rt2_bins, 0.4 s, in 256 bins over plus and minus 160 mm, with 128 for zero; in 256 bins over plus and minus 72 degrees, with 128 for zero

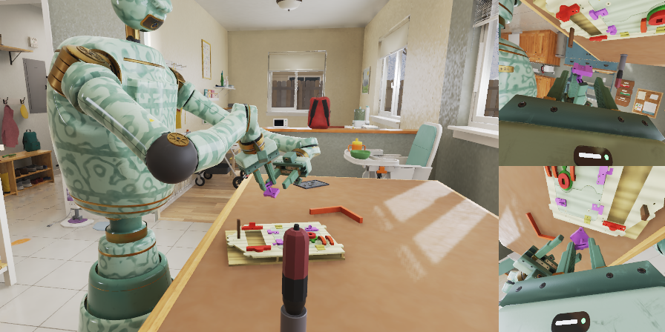R 452 -7 172, 28 36 -89, -75 -50 -44, 25. L 477 37 161, -43 -82 -39, 87 -49 6, 49. Base. Camera 537 -912 410, -15 97 -20, 99 15 0

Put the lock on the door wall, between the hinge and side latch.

0 128 128 128 128 128 128 220 132 135 131 128 128 128 142 128 128 128
